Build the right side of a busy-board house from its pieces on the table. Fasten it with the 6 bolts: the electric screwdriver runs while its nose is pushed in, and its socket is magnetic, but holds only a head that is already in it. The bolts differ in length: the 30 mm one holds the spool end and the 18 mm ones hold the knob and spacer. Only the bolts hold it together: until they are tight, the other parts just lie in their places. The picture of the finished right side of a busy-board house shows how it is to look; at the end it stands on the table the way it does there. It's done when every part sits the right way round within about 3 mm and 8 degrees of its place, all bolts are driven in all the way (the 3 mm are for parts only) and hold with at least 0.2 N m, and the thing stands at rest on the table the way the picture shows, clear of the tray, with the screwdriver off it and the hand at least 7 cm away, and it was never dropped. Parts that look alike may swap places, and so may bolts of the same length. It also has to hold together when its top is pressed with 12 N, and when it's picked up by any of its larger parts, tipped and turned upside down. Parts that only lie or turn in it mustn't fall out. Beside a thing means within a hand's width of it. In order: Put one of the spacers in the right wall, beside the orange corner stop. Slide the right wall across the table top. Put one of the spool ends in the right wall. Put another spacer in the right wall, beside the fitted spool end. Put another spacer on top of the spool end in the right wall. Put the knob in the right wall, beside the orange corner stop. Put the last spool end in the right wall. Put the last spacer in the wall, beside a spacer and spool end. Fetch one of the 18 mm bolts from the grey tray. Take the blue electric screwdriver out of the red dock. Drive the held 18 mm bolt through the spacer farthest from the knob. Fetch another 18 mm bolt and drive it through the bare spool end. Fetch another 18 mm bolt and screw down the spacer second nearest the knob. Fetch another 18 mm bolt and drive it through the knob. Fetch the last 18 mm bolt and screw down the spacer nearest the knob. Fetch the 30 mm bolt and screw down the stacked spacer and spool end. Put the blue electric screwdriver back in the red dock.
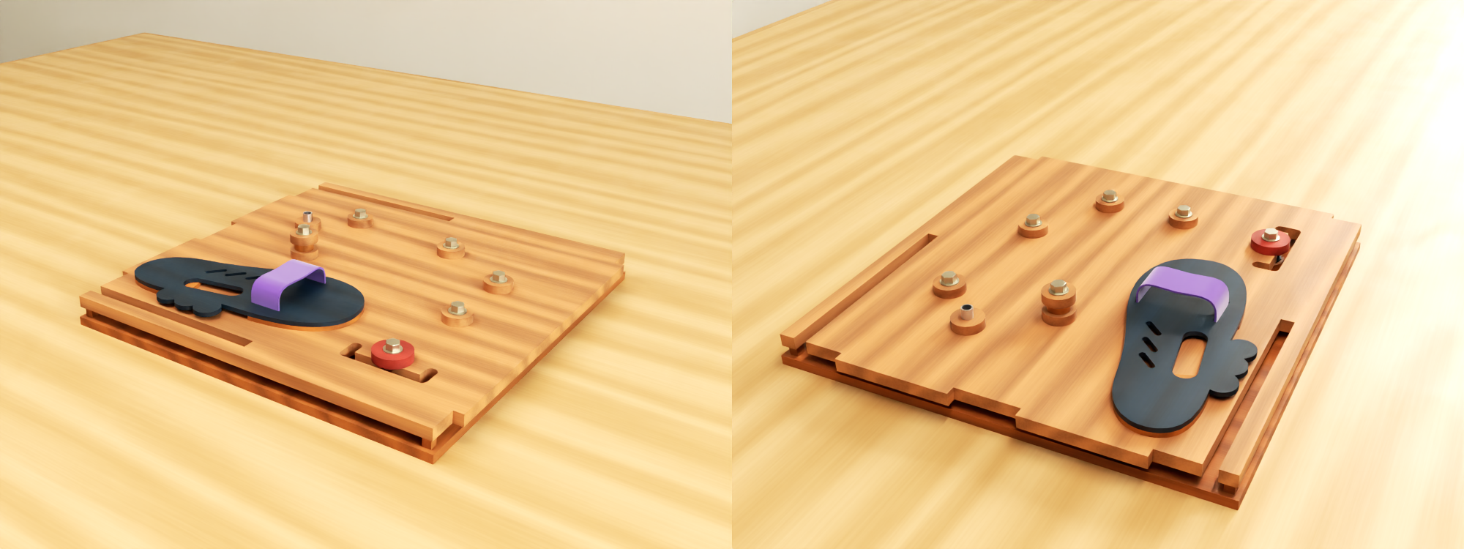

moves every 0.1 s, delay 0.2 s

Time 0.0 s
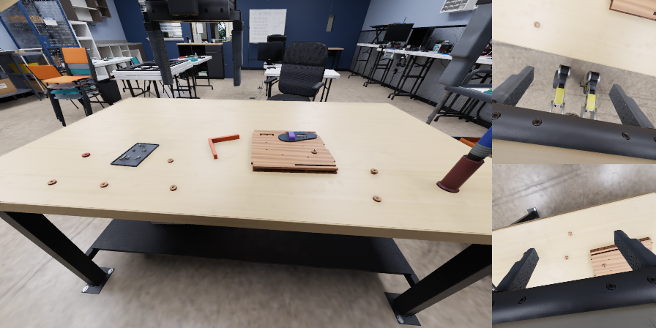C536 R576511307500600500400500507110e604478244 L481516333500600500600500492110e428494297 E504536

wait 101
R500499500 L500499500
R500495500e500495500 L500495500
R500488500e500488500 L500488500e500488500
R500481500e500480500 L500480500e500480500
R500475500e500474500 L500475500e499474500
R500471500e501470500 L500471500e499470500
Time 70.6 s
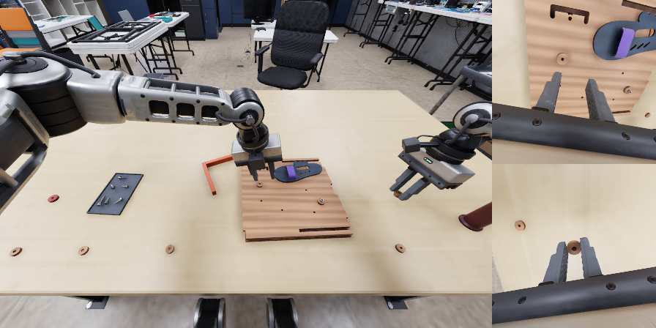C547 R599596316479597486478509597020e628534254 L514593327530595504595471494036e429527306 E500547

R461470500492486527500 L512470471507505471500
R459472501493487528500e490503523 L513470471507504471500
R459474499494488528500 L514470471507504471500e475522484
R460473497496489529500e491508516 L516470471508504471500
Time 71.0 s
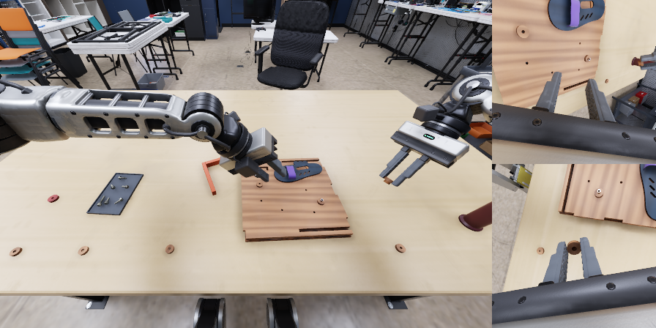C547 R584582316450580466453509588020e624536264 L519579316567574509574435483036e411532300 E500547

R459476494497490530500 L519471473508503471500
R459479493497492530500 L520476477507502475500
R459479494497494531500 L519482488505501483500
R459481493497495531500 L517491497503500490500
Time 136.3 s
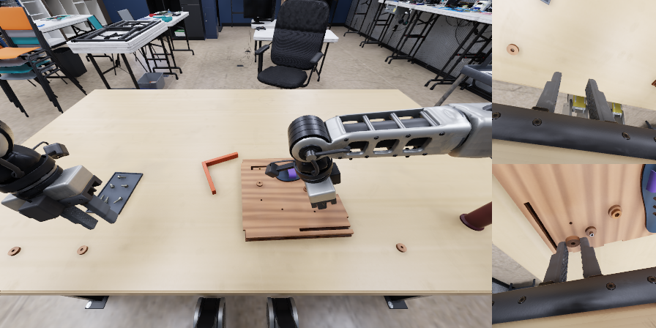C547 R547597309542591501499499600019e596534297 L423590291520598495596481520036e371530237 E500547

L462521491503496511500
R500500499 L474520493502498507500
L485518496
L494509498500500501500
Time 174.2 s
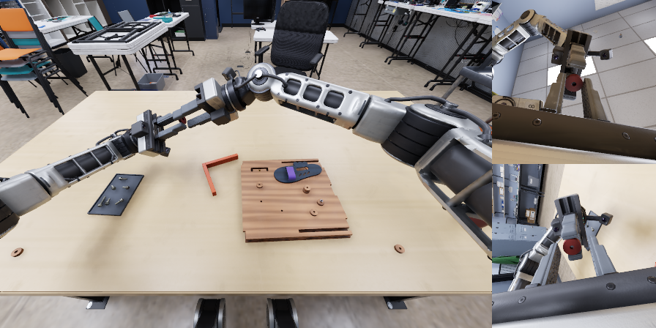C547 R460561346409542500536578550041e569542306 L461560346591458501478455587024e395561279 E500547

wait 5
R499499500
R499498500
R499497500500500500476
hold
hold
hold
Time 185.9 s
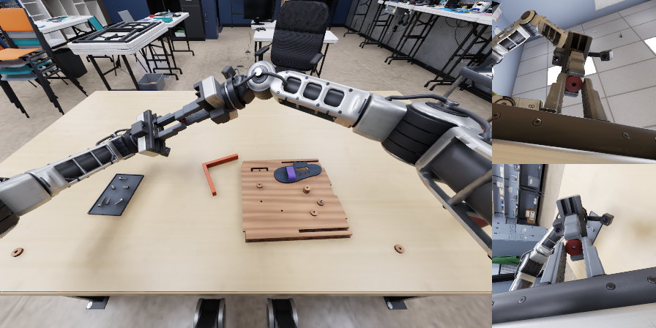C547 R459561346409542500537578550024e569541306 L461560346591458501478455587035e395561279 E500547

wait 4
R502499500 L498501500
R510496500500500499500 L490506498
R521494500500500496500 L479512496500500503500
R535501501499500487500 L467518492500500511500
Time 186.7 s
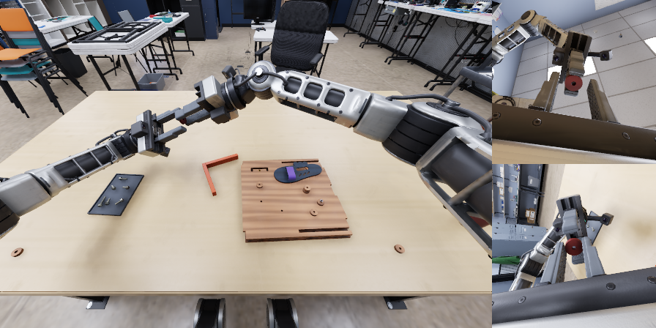C547 R460560346410543500537578550024e569541306 L460561346591457500478455587041e395562279 E500547

R546512502498501478500 L458523488500500519500
R551523501498502472500e517465497 L453523482500500526500
R551531500498502470500 L452522477500500530495
R549536500498502469500 L452520473501500531500
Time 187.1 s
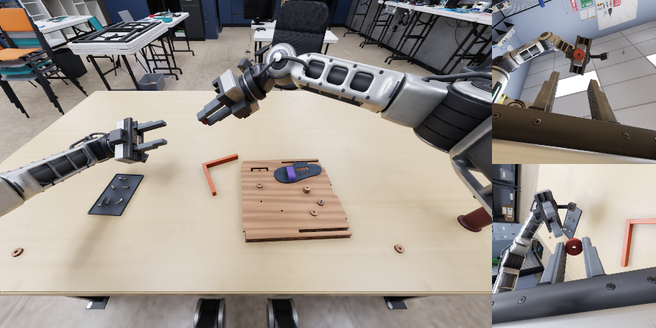C547 R476563347421562500554569549024e577534305 L445569342597476501487452587041e390559275 E500547

R548540500498502469500 L452521471500500531500
R544541501498502469500 L451519470500501531500
R539542502499502469500 L451519470500501531500
R532543502499503470500 L451518469500500531500
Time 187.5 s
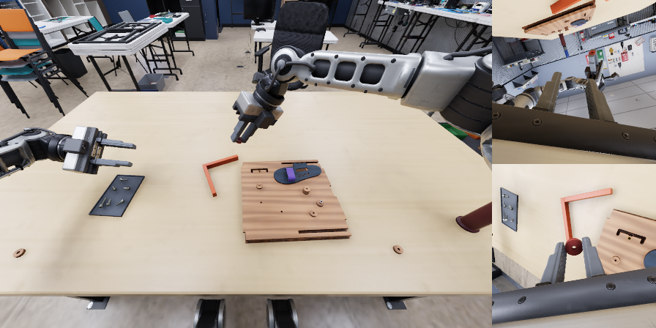C547 R497580347456590500580539545024e580524304 L425579330598521501510451587036e379547263 E500547

R526543499500503473500 L451518467501500531500
R517535499500501482500 L451516466500501531500
R508525500500500491500 L452514466500501531500
R503513500 L452513466500501531500e496486464
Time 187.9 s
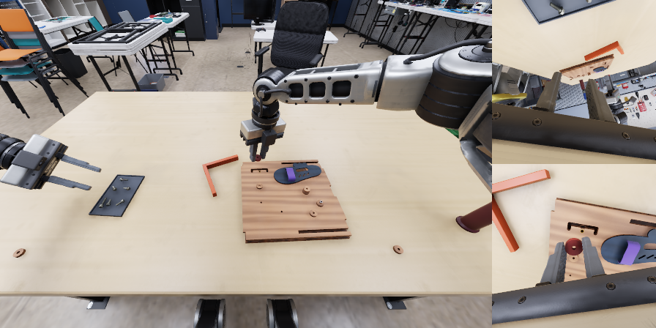C547 R510598347495600500591504542024e571523307 L404587316578562501531460586036e372536248 E500547

R500504499e498499500 L451514465500501532500
L451516465500500532500
L452518466500500531500e502486468
R499501500500500500500 L455521466500501528500
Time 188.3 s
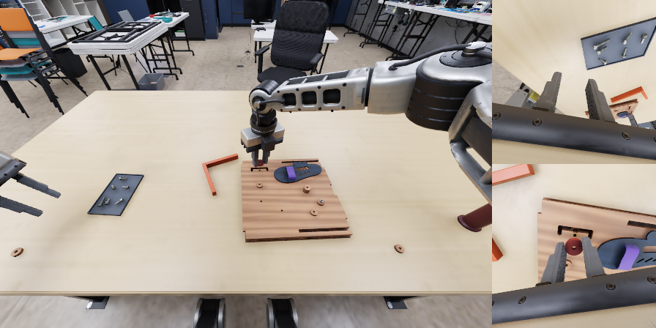C547 R511601347500600500591500541024e567524307 L383591301542591501546478586036e370528233 E500547

L459522468500501524500
R500500500 L470521475499500516500
L483518485500500508500
L493512494500500503500
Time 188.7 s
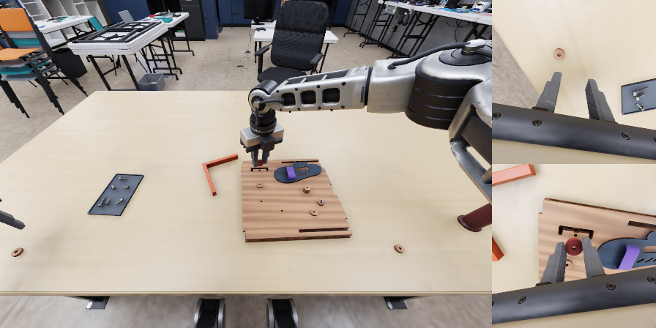C547 R511601347500600500591500542024e567524308 L365600287505600500551497586036e372522221 E500547

hold
hold
hold
hold
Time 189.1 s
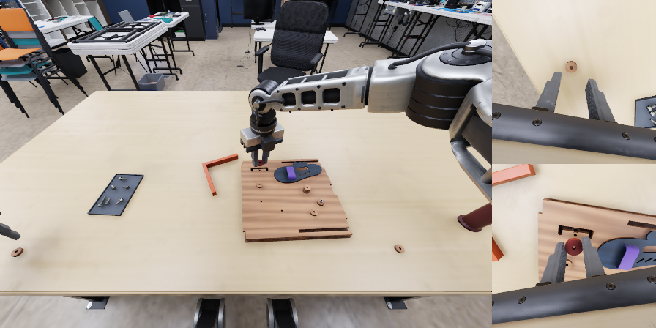C547 R511601347500600500591500542024e567524308 L362604285500600500551500586036e372521219 E500547

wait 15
R501504500 L498504499
R502512500 L496512499
R502517500 L495519499
R500516500 L496521499
R500512501 L497518499
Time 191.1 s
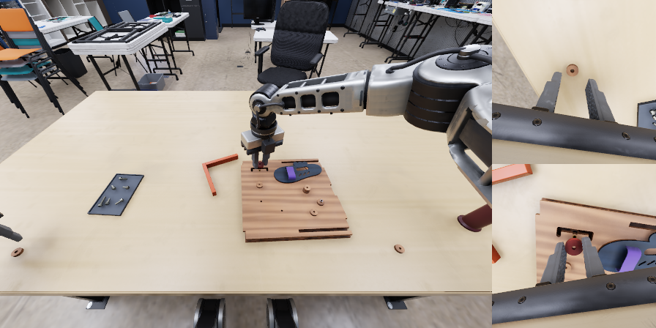C547 R511605347500600500591500542024e567525308 L361608285500600500551500586036e372521220 E500547

R500509501 L499514500
R501506501 L500508500
hold
hold
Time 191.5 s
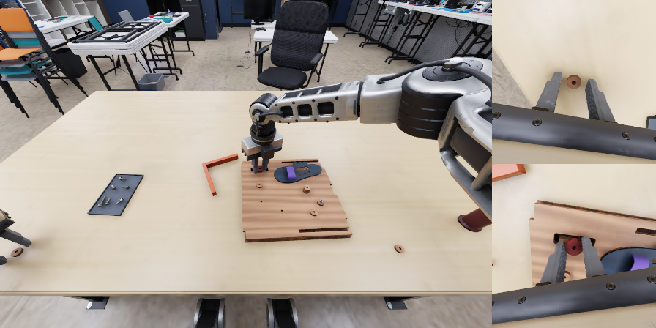C547 R511609347500600500591500542024e566528308 L360615284500600500551500586036e371523223 E500547

R500500500500500500517 L500500500500500500478
hold
hold
hold
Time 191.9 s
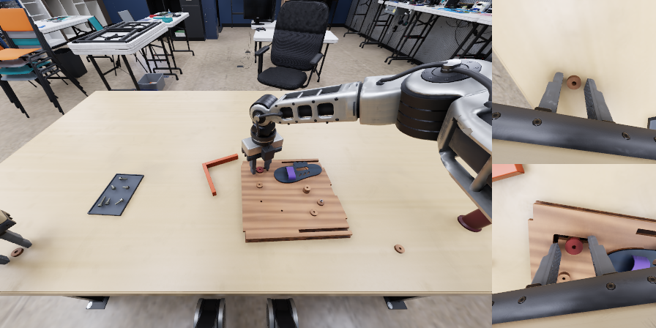C547 R512610347500600500591500542041e566528308 L360615284500600500551500586019e371523224 E500547

hold
L500500500500500500494
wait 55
R500499500
R500493500500500501500 L501492501
R500484500499499503500 L503480503500500499500
R498478497495496510500 L516472509500500494500
R494475493491492519495 L533471516500500488500
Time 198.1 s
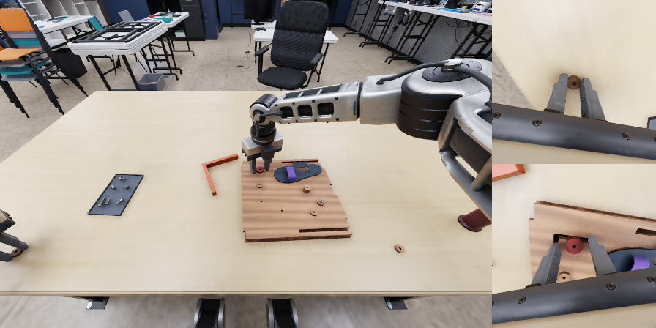C547 R512609347499600500591501542041e567528308 L360614284500600500551500586019e372523223 E500547

R493475490490490524500 L544474521500500484500
R493475487491490526500 L547478522499500482500
R492477483491490527500 L548482521499500480500
R491478481492490527500 L549484521500500480500
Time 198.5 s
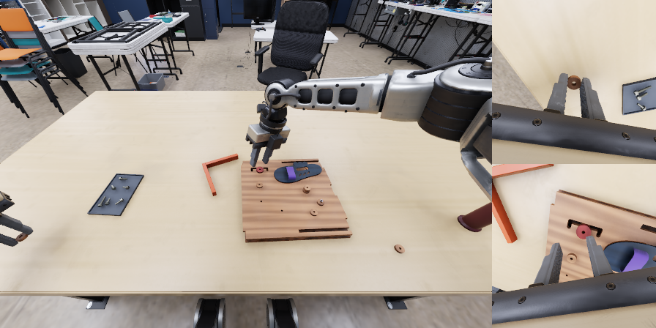C547 R510598345477597489583526549036e576528306 L372602291515599501551492586019e371523223 E500547

R488479480493491528500 L549484522500499480500
R486478480493492528500 L549484521500499480500
R483480482494492529500 L549486521500500480500
R480483482495493529500 L551489521500500480500
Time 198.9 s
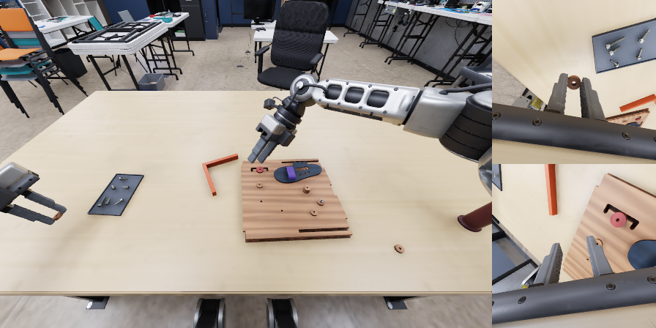C547 R506589337444578473558561554036e587536302 L393595300542591500546478586019e370526230 E500547

R477487485495494528500 L552491521500500480500
R476489489496496527500 L551490520500499480500
R477492493497497522500 L550489520500499480500e503509524
R480495496498498515500 L549488521500500480500
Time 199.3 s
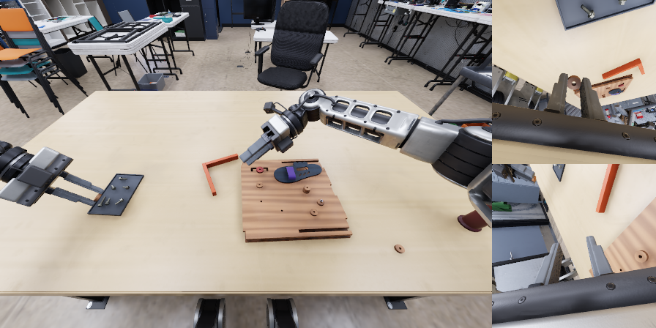C547 R498581330421547460522582553036e589548298 L414590309567574500538466586019e371531239 E500547

R487497498499499508500 L548488521500500480500
R495500499 L548488518500499480500
L549488516500499480500
R500500500 L550490514500500480500e510516525
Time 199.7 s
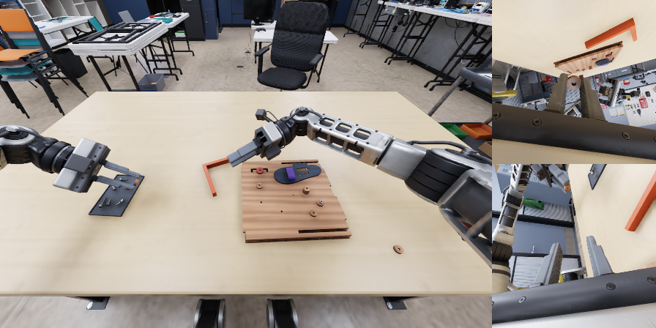C547 R490580327414526456500586551036e584557297 L436586318586552500526457587019e373537250 E500547

L550492514500500480500
L549493514500499481500
L549495511500499482500
L549496508500500483500
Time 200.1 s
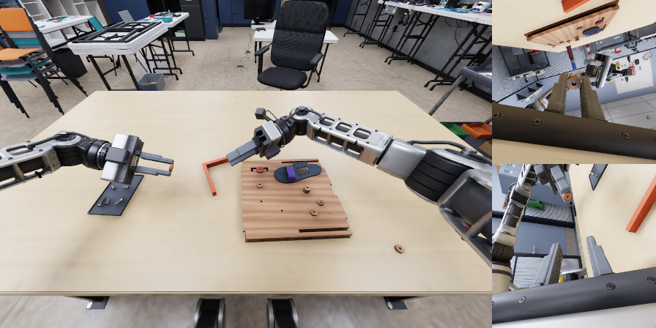C547 R489579328414525457500586550036e584557297 L457580324597525500512452587019e377544261 E500547

L542497505500500488500
L531498502500499494500
L517499500
L506500500
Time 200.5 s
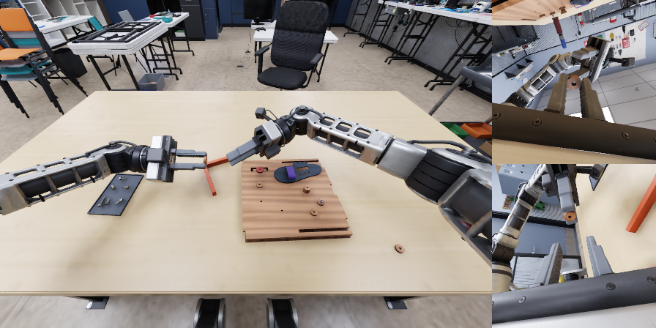C547 R489578328414525457500586550036e584557297 L477578328600501500500451587019e385555270 E500547

hold
hold
hold
hold
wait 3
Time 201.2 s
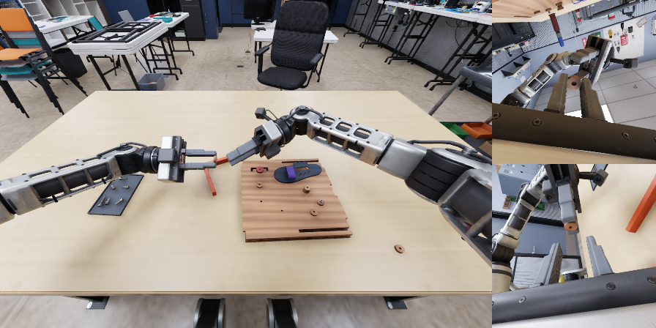C547 R489578328414525457500586550036e584557297 L481578328600500501499450587019e387557271 E500547

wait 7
R493500500
R483500499
R480500499e487497506
R484500498
R490500498
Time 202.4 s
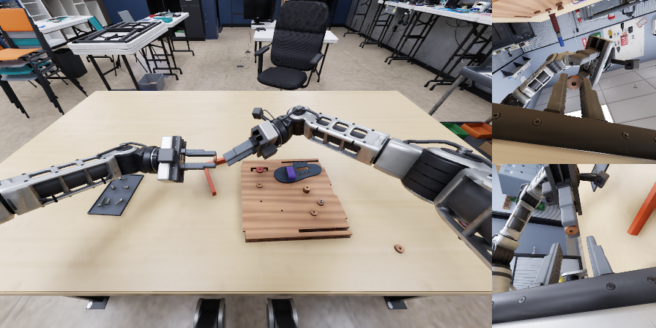C547 R486578327414525457500586550036e582557298 L481578328600500501499450587019e387557271 E500547

hold
hold
hold
hold
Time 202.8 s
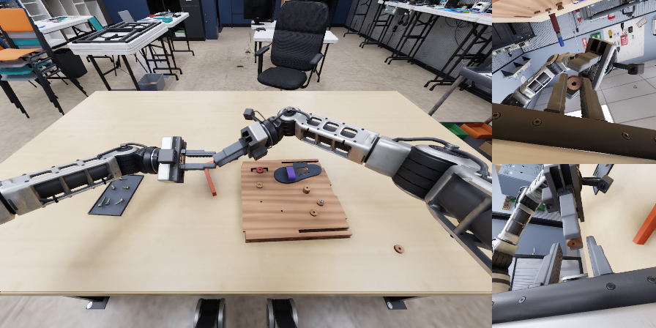C547 R481579327414525457500586550036e579557300 L481579328600500501499450587019e387557271 E500547

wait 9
R500500500500500500476
hold
hold
hold
hold
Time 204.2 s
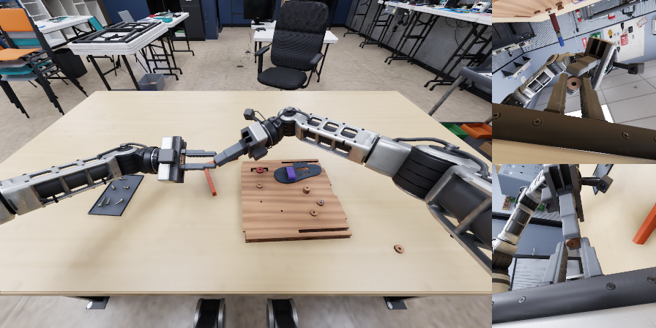C547 R481579327413525457500586550019e579557299 L481578328600500501499450587019e387557271 E500547

R500500500500500500492
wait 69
L500500500500500500517
hold
hold
hold
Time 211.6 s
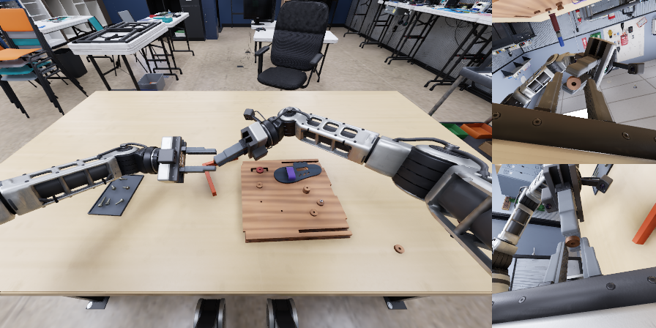C547 R481579327413525457500586550019e579557299 L481578328600500501499450587036e387557271 E500547

R500500500
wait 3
R501500500 L499500500
R510501500499499497500 L492501500500500503500
R520503499499498493500 L485502500500500508500
R528505496497496484500 L482504500500500517500
R532506493495493475500 L483506500500501526500
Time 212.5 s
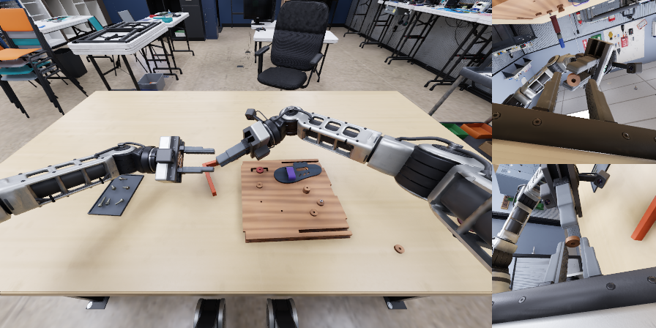C547 R484579327415528456502587550019e580556299 L479579328600503501501450587036e386556271 E500547

R533508490495493469500 L483506499500501530500e490462502
R533511488496494467500 L483506499500500532500
R532511486498496467500 L482506500500500533500
R532511486499497467500 L481506501500500533500
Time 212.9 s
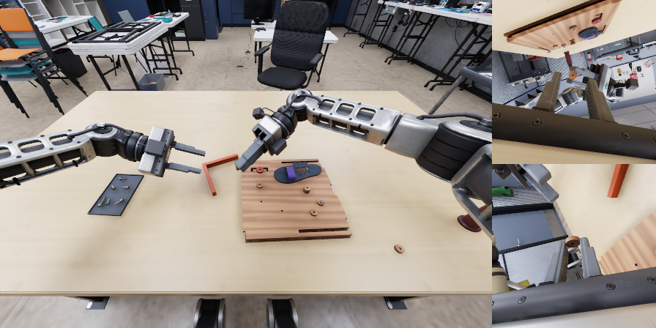C547 R497582323434553447530584546019e584546301 L472581328592539500519454587036e382544270 E500547

R531512485500497466500 L480505501500500532500
R530513484502498466500 L479504501500500532500
R529514484504499467500e492474504 L479504500500500533500
R528516485505500467500 L479503500500500533500
